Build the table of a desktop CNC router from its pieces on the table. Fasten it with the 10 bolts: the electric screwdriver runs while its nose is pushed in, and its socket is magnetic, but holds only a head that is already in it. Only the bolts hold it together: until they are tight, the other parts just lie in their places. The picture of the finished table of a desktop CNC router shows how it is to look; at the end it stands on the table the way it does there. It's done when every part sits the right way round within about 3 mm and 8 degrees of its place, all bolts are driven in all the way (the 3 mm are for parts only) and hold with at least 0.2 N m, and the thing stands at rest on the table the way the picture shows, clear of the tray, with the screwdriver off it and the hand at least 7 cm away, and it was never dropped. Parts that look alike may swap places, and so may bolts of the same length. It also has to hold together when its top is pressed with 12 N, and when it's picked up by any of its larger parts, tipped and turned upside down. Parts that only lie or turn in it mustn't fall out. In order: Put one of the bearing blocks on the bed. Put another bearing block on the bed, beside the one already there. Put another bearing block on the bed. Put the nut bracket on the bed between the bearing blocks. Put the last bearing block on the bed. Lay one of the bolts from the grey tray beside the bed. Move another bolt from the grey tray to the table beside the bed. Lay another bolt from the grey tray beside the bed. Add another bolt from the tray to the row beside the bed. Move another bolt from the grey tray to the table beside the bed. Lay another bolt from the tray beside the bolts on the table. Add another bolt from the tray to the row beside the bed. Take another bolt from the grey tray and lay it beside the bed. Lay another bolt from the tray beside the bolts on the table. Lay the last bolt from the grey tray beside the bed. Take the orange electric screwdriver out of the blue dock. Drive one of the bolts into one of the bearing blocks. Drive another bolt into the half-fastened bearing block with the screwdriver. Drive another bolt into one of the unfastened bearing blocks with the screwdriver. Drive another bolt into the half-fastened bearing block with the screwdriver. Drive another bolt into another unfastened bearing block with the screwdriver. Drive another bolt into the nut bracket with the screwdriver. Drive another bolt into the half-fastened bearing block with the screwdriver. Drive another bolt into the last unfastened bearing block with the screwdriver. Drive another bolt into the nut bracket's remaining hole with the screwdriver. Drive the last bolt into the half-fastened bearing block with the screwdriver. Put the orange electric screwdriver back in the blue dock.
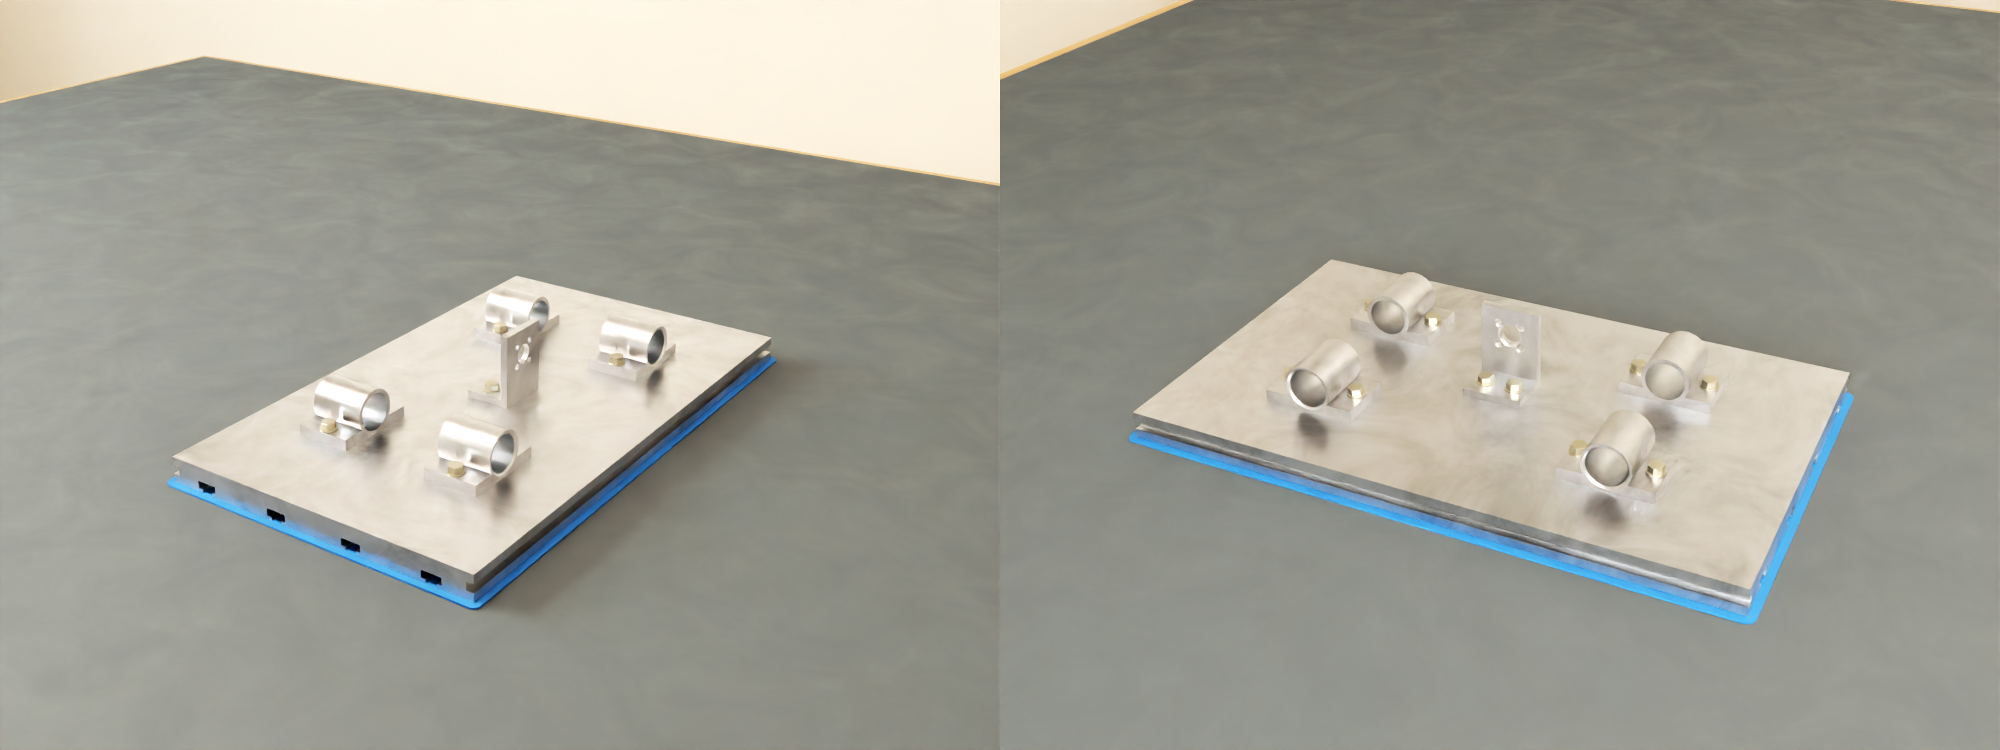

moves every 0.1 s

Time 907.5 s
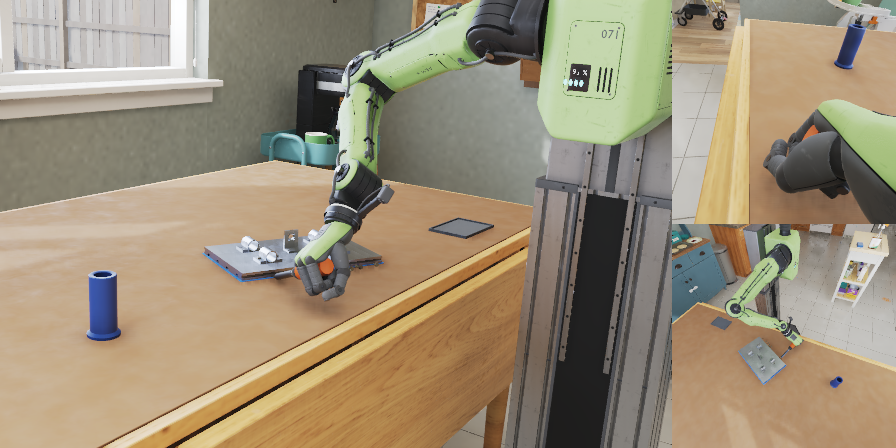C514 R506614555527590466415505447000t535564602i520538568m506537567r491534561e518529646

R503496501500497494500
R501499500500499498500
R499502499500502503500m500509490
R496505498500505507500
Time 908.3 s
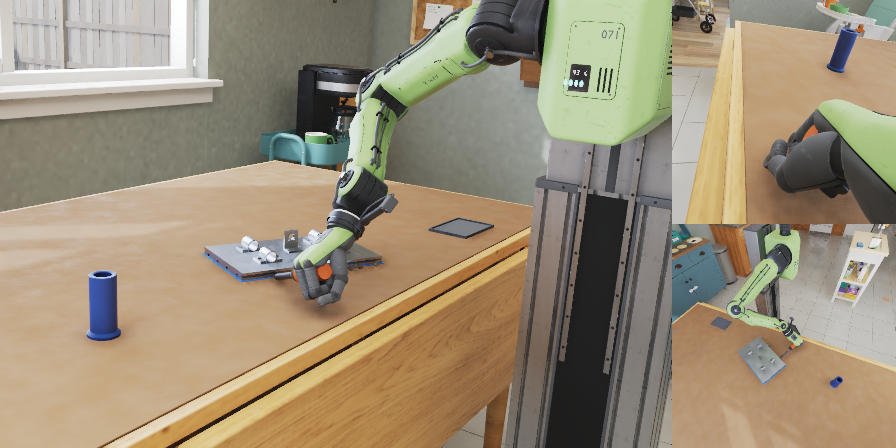C514 R503616553516592465412498453000t535564602i520538568m506537567r491534561e528540647

R487505494502510503500m499509490r499508493
R487505494502510502500
R491504495
R497501498
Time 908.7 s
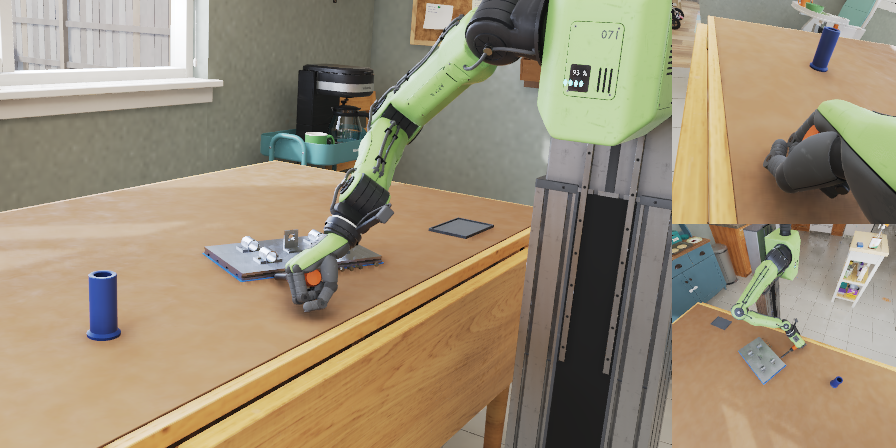C514 R499618551509594466407496463000t535564602i520538568m505537567r491534561e534549644

R504498502499497499500
R509496505498493498500
R512495506497492497500
R512496505497492496500i501509489m500509490
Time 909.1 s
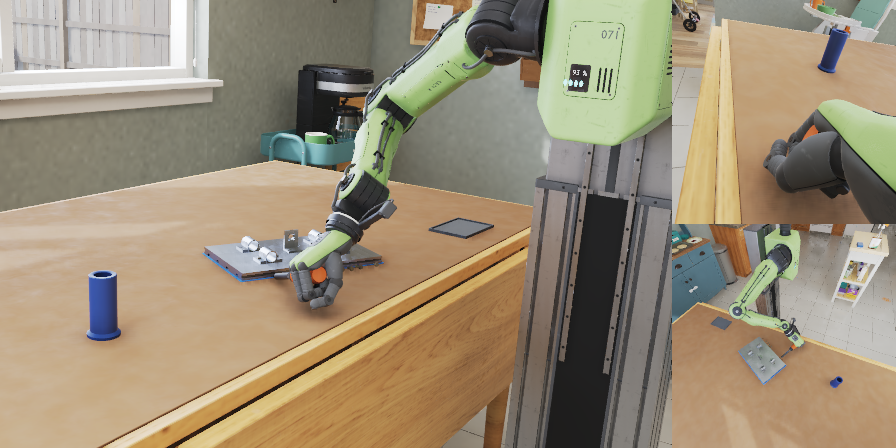C514 R502617552514593466410497456000t535564602i520538568m505537567r491534561e530543647

R508497502498494498500
R504498498
R503496495498500500500
R504495494498500500500
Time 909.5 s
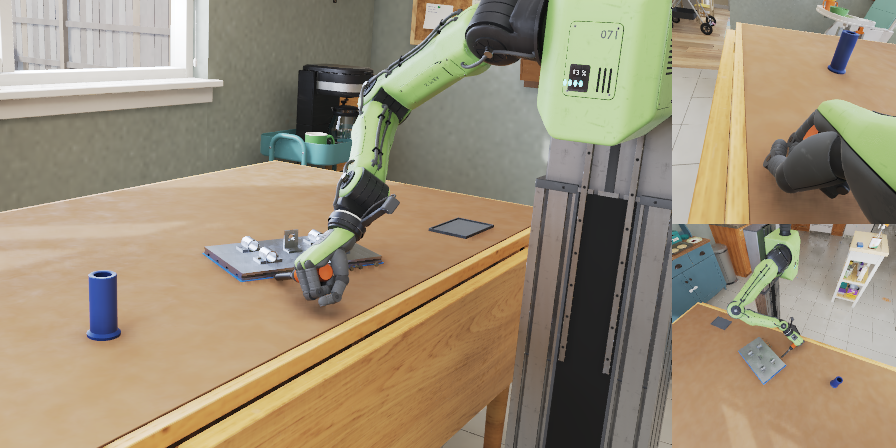C514 R504616552517592465412498452000t535564602i520538568m505537567r491534561e528540647

R505494494m501509490
R506492494
R506491496
R507491498501500500500
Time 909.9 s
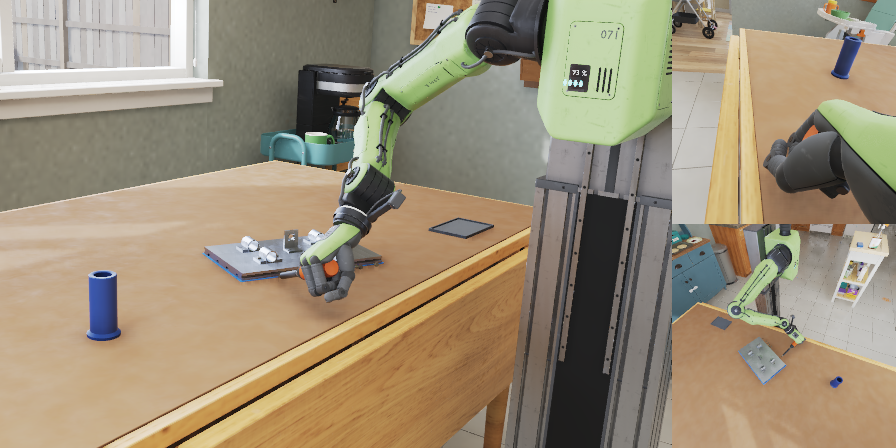C514 R507613550517591463413497452000t535564602i520538568m506537567r491534561e528540647

R507492500502500499500
R507493502503500499500
R504496502
hold
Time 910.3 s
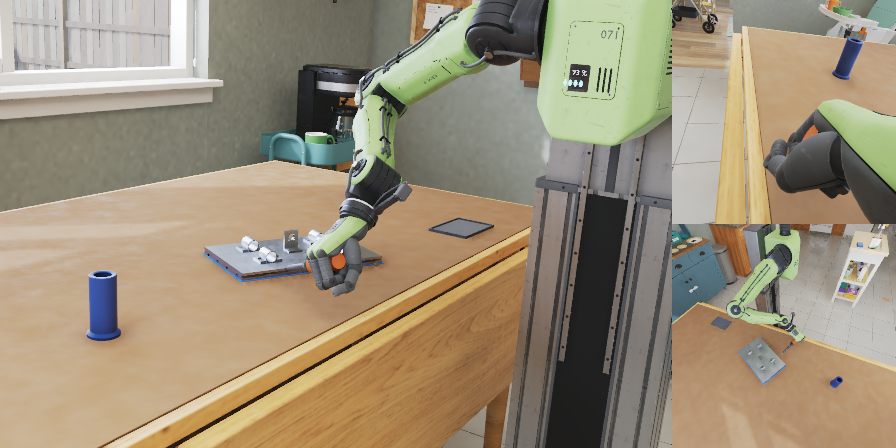C514 R509611550518592466412499452000t535564602i520538568m506537567r491534561e526538648

Rm500509489
hold
hold
hold
hold
Rm499509490
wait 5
Rm500509490
hold
hold
hold
hold
